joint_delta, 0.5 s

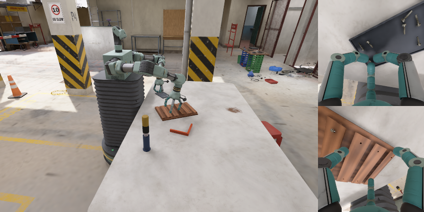R joints 103 33 -126 82 -97 90 -12, 520 -272 71, -20 -10 -98, -88 -43 22, 110, tips 0 -63 147, 54 31 147, -54 31 147. L joints 78 42 -99 130 -139 100 16, 357 162 17, 0 0 -100, 72 -69 0, 12, tips 0 14 133, 12 -7 133, -12 -7 133. Torso joints 302. Base. Camera 585 -1430 702, -13 88 -47, 99 14 0

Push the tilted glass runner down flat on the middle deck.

R475501505492489484507501t500500500i500500500m500500500 L499500499499499499500500t500500500i500500499m500500500 B500500500
